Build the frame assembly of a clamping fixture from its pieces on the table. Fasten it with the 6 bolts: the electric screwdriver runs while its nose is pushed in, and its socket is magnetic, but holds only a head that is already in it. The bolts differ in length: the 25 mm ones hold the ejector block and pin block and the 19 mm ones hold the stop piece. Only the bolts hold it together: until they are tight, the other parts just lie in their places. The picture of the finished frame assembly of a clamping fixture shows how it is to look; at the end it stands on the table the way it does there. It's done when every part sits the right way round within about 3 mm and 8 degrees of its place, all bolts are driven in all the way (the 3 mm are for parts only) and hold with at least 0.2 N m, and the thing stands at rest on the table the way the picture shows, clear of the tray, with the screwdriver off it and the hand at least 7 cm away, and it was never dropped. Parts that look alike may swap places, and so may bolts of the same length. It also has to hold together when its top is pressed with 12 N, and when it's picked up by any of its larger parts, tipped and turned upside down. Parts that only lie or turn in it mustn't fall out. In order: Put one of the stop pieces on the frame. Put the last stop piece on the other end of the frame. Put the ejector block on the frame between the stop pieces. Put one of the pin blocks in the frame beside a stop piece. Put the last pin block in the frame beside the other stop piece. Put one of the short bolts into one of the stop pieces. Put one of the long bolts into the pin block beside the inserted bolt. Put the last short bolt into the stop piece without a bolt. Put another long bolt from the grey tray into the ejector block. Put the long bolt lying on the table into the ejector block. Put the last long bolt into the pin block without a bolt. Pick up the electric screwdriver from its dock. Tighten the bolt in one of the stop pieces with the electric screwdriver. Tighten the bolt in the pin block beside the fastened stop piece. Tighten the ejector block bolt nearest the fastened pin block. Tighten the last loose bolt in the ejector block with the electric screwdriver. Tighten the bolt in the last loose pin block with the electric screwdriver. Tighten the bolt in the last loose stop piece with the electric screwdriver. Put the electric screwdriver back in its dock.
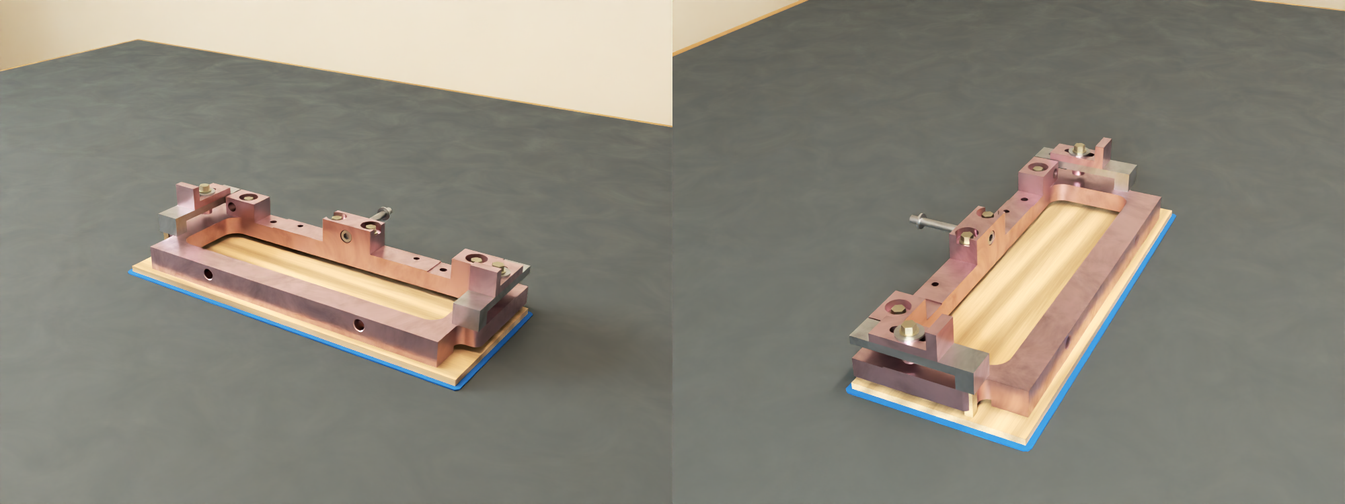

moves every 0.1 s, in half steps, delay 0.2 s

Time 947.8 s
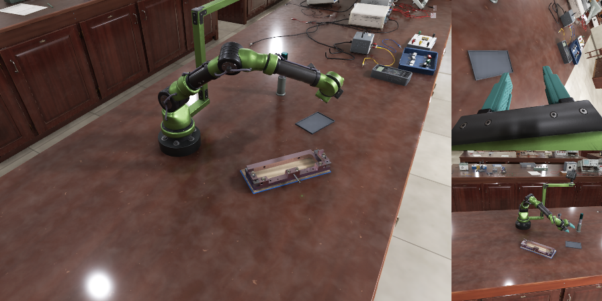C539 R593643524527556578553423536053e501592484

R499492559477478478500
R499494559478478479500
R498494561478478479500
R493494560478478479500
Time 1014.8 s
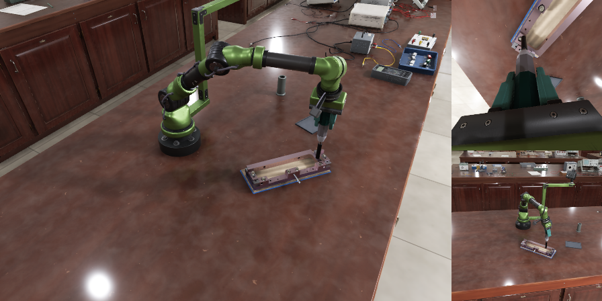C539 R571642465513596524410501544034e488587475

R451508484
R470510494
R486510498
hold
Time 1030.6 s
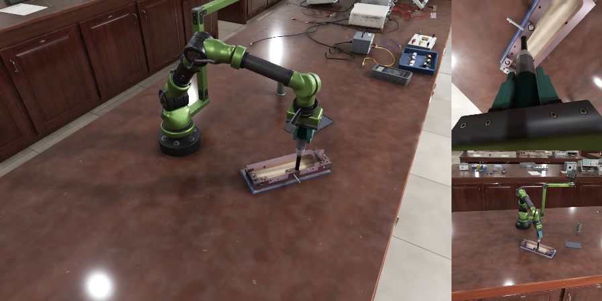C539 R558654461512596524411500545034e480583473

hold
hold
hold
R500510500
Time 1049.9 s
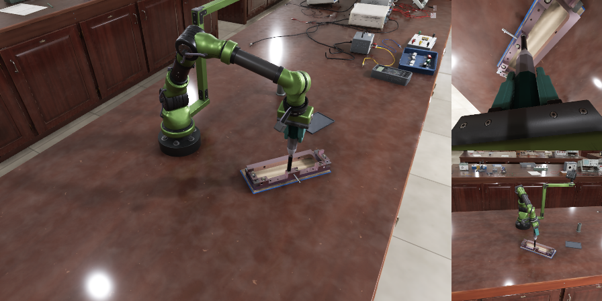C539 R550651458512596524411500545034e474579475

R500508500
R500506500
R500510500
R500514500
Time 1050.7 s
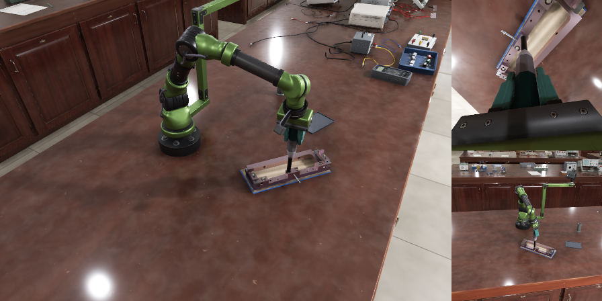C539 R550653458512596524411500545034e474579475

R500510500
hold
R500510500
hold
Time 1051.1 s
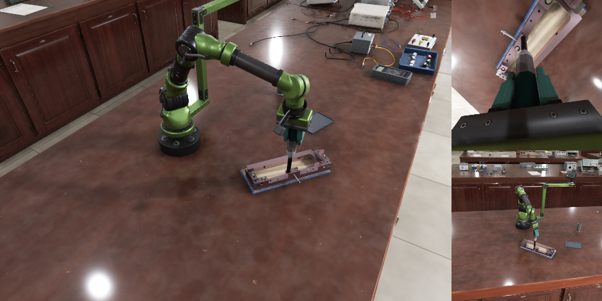C539 R550653458512596524411500545034e474579475

hold
hold
hold
R500510500
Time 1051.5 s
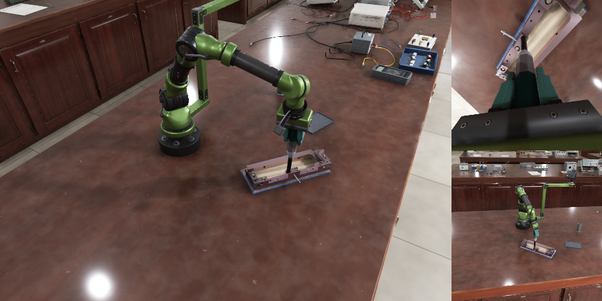C539 R550654458512596524411500545034e474579475

hold
R500510500
hold
R500510500
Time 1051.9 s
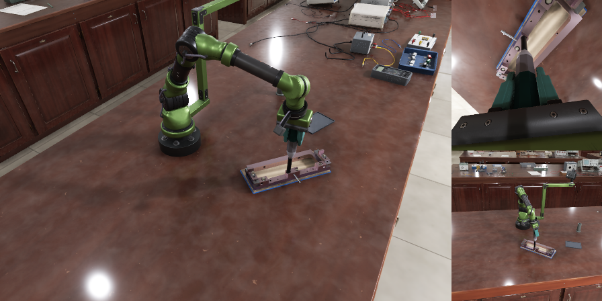C539 R550654458512596524411500545034e474579475

R499510501
hold
hold
hold
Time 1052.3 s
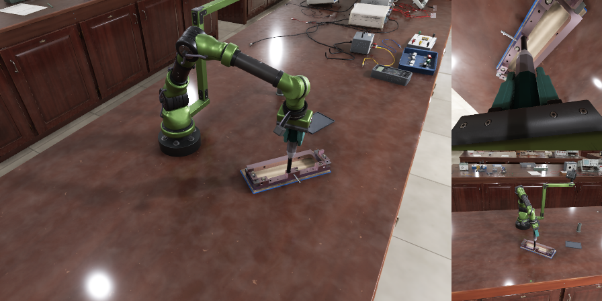C539 R550654458512596524411500545034e474579475

hold
R500510500
hold
hold
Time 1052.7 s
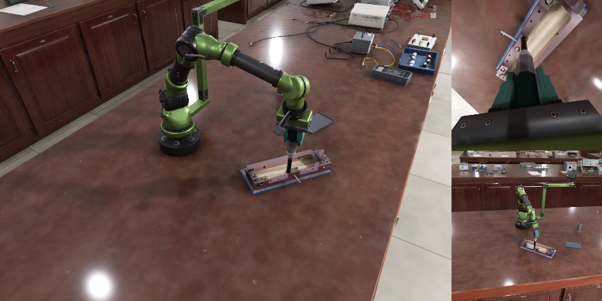C539 R550654458512596524411500545034e474579475

R500508500
hold
R500510500
R499510499
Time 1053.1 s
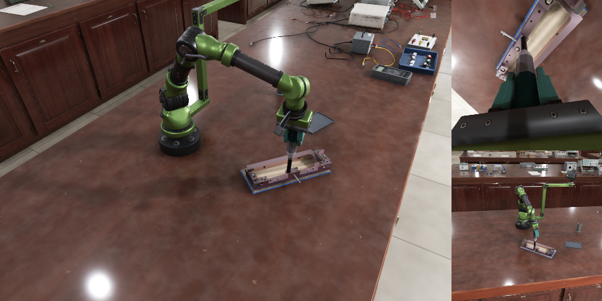C539 R550654458512596524411500545034e474579475

R499510499
R499510499
hold
R499510499
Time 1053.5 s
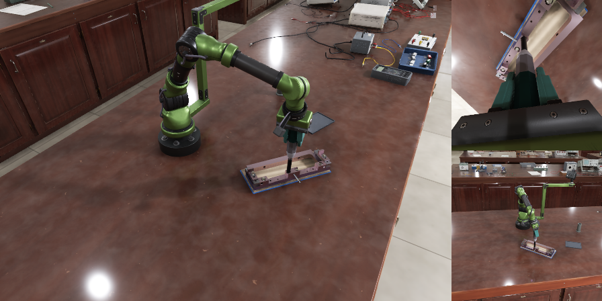C539 R550655458512596524411500545034e474580474

R499510499500500500500
hold
hold
hold
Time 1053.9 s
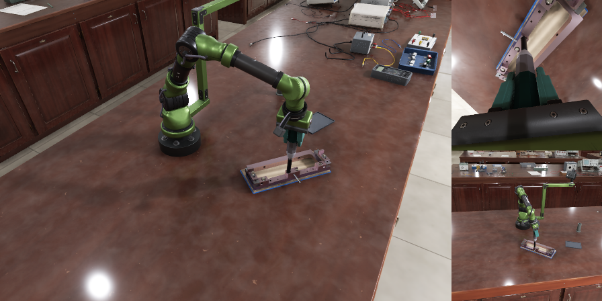C539 R550655458512596524410500545034e474580474

hold
hold
hold
hold
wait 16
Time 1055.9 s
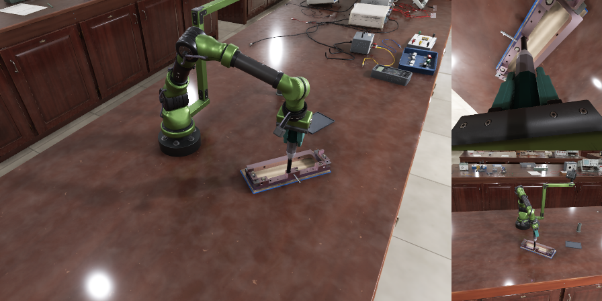C539 R550655458512596524410500544034e474580474

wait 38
R500508500
R500500500
R500486500
R496466499
R484448493
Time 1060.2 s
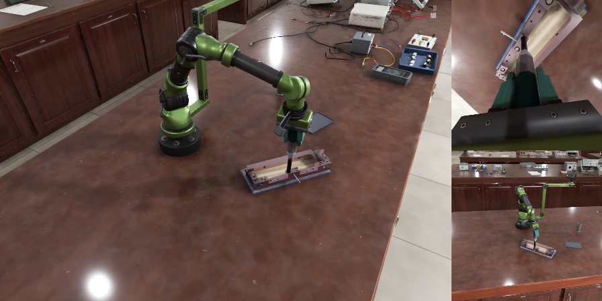C539 R550654458512596524410500544034e474579475

R463444481
R443454473e458480513
R429474474
R427494478
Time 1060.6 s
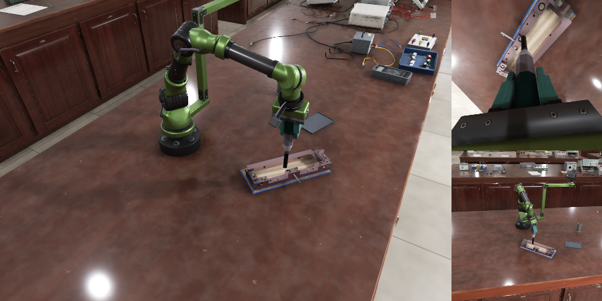C539 R542643455512596524410500544034e468576478

R439508483
R454516490
R473516494
R487510496
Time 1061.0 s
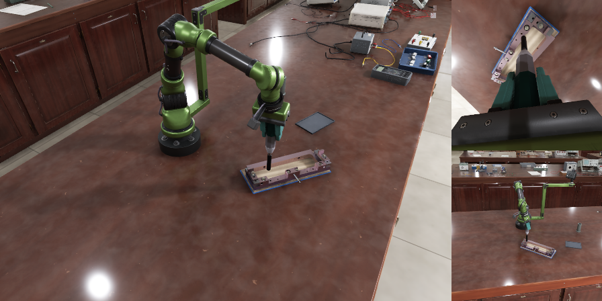C539 R529644451512596524410500544034e461572482

R494504497
hold
R500498500500498500500
hold
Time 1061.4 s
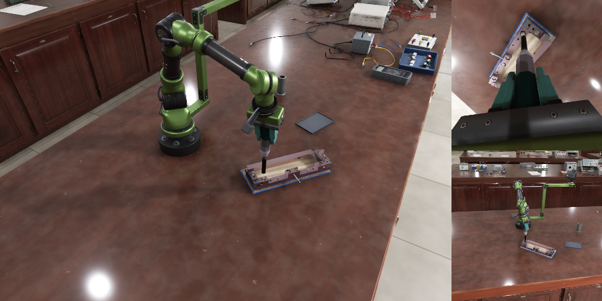C539 R527646450512596524410500544034e460572482

hold
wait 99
R500500500
R500504500
R501508499
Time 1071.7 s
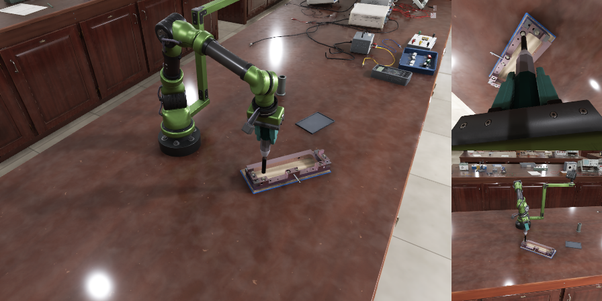C539 R527646451512596524410500544034e460572482

R501512499
R501516501
R501518501
R501516501
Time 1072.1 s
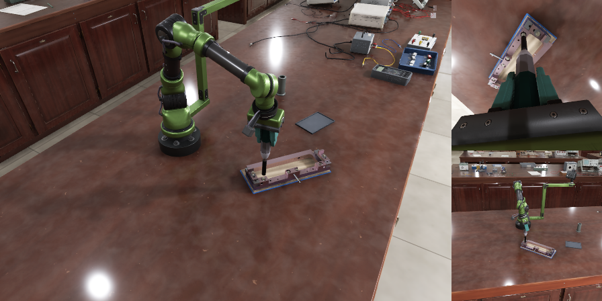C539 R528648450512596524410500543034e460572481

R500510500
R500506500
hold
hold
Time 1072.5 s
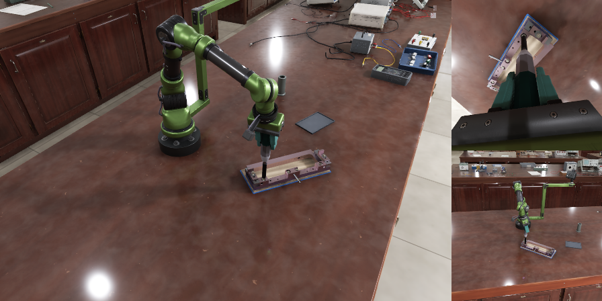C539 R528652451512596524410500543034e461573480

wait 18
R500502500
R500506500
R500508500
R500510500
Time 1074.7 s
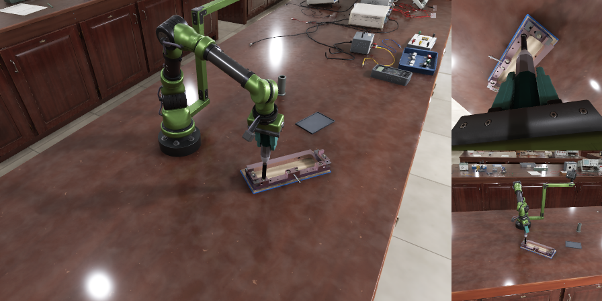C539 R528652451511596524410500544034e461573480

R499512501
R499516501
R499516501
R499516504
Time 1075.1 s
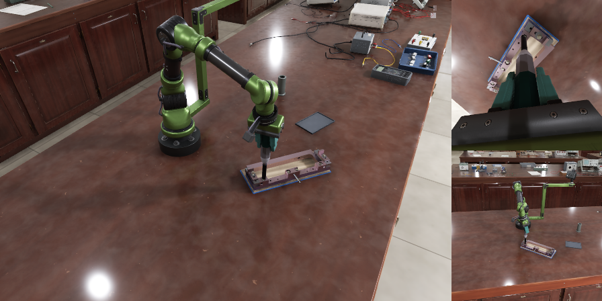C539 R528653451511596524410500544034e461573480

R500518503
hold
hold
R499512499
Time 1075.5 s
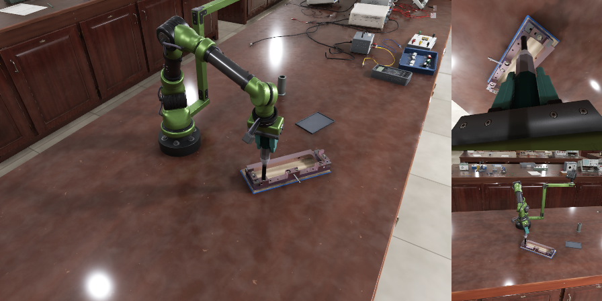C539 R528654451511596524410500544034e461573479

hold
R497512500
R499512501
R500512500
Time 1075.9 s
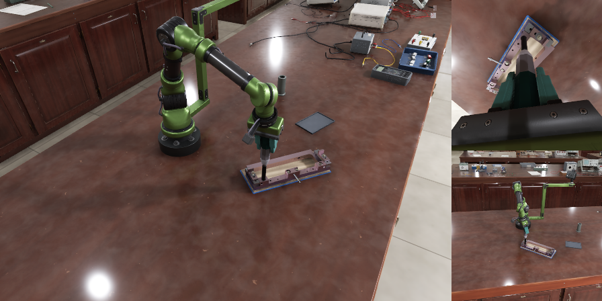C539 R528654450511596525410500544034e461574479

hold
hold
hold
hold
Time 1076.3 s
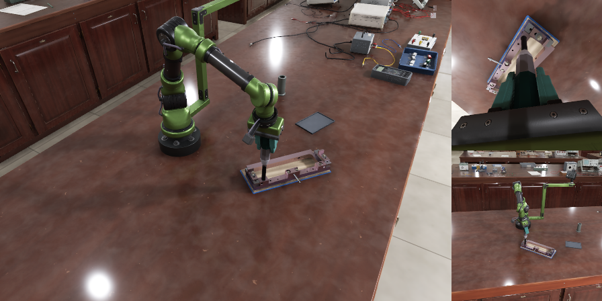C539 R528655450511596525410499544034e461574479

R499512501
hold
hold
hold
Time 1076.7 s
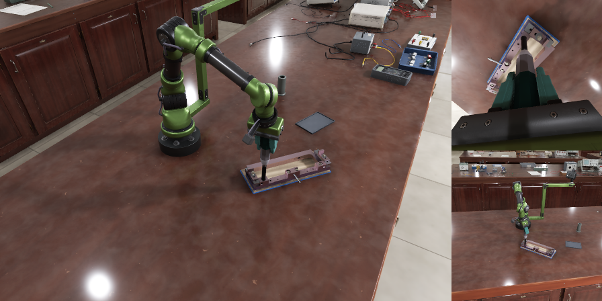C539 R528655451511596524410500544034e461573479

hold
hold
R500510500
hold
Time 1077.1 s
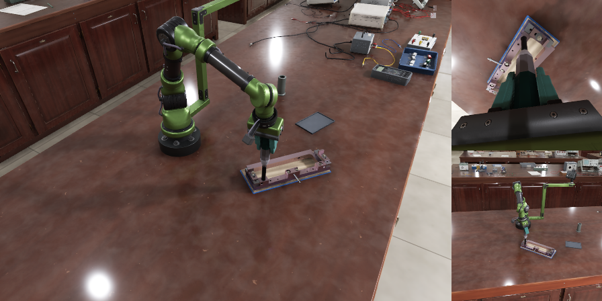C539 R528655451511596524410500544034e461574479

hold
hold
hold
R499510499
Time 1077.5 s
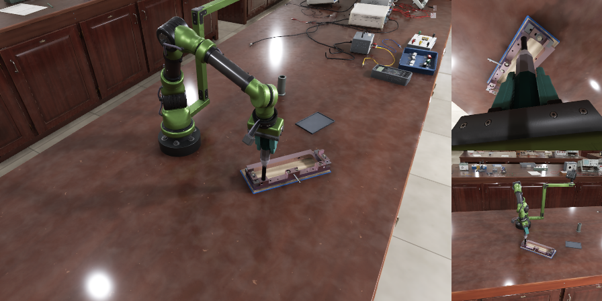C539 R528655451511596524410500544034e461574479

hold
hold
R499508501
hold
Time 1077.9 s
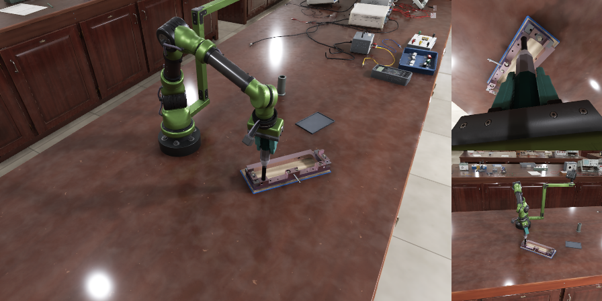C539 R528656450511596525410500544034e461574478

R499508501
hold
hold
R500508500
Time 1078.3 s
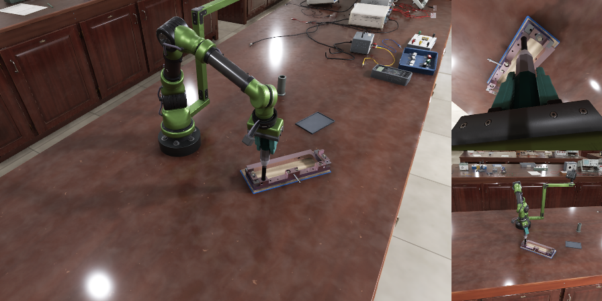C539 R528656451512596524410500544034e461574479

hold
hold
hold
hold
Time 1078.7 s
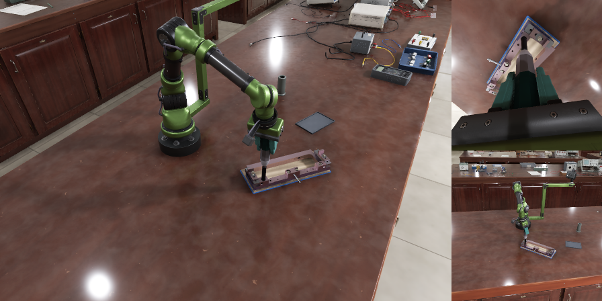C539 R528656451511596524410500544034e462574478

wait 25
R500500500
R500490500
R499472501
R496452504
R487438507
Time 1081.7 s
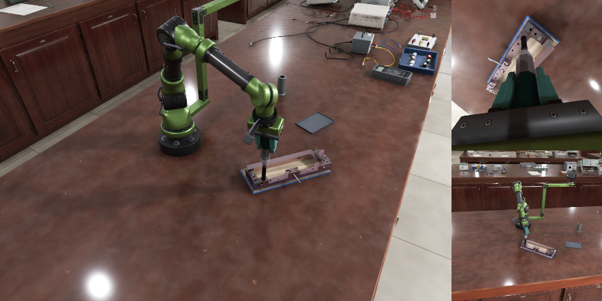C539 R528653451512596524410500544034e461573480

R479442508
R471460511499500501500
R466480515
R474494513
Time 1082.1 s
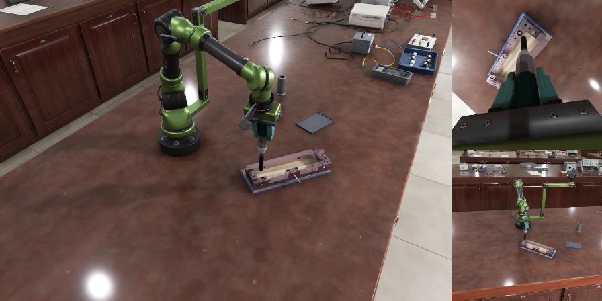C539 R524643452512596524410500544034e459571485

R483500509
R493502504
hold
hold
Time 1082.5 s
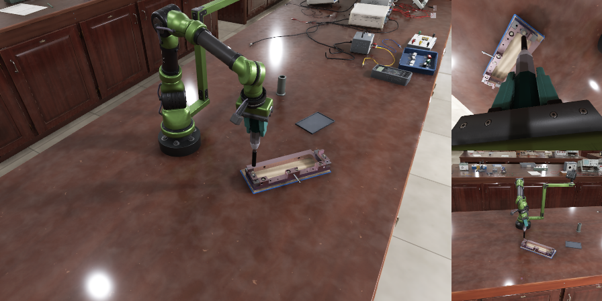C539 R519642455511597524410500544034e456568491

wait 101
R499500499
R499504499
R499510499
R500516500
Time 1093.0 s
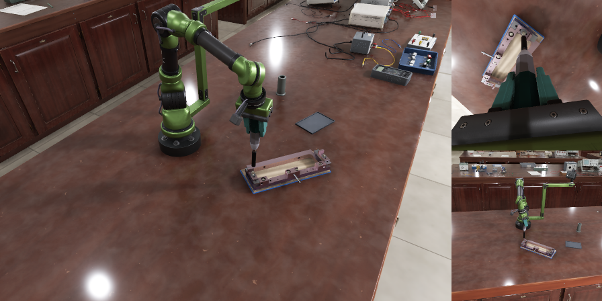C539 R519642455511597524410500544034e456568491

R499520501
R499518501
R500514500
R500510500
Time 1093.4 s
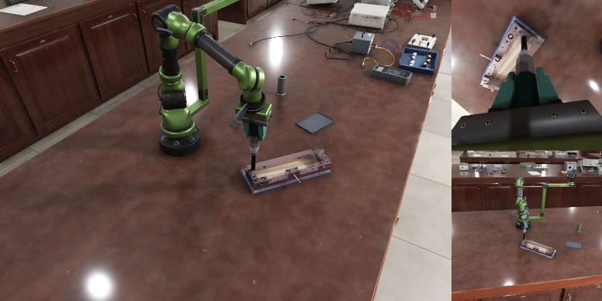C539 R519646455511597524410500544034e457568490

R500506500
hold
hold
hold
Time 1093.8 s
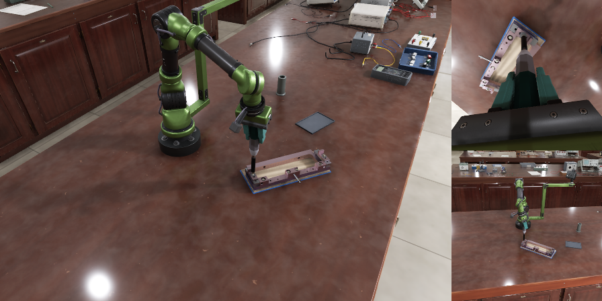C539 R519648455511596524410499544034e457569489

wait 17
R500500500
R500504500
R500508500
R499508499
R499512499
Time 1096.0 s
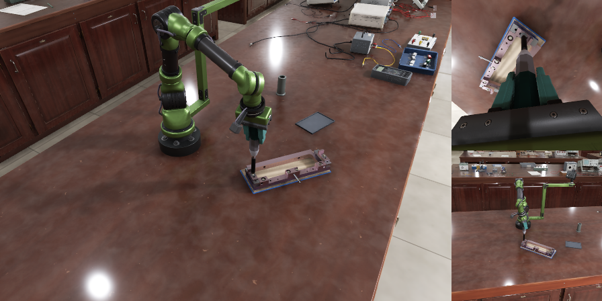C539 R519649455511597524410500544034e457569489

R499516499
R499516499
R499516499
R497518500
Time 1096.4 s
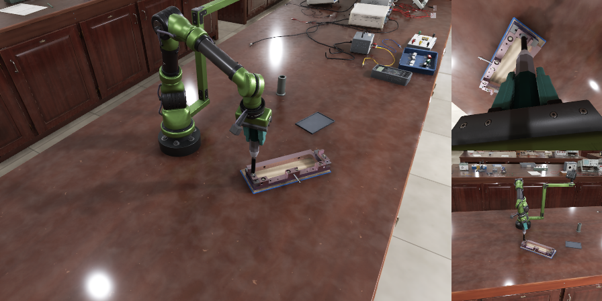C539 R519650454511596524410500544034e457569488

hold
hold
hold
hold
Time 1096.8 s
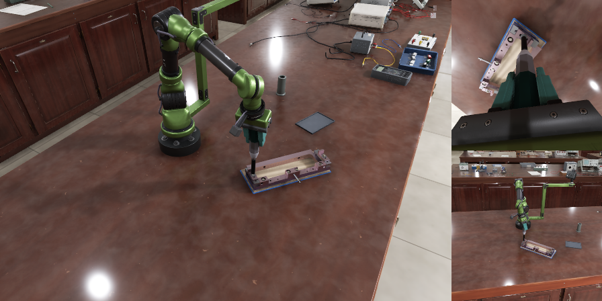C539 R519651454511596524410499544034e457569488

hold
R499510501
hold
R499510501
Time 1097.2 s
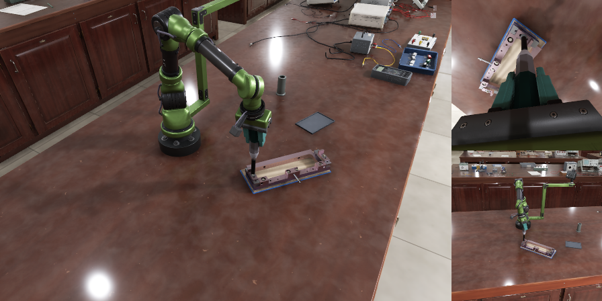C539 R519651454511596524410499544034e457569488

hold
R500510500
R499510501
hold
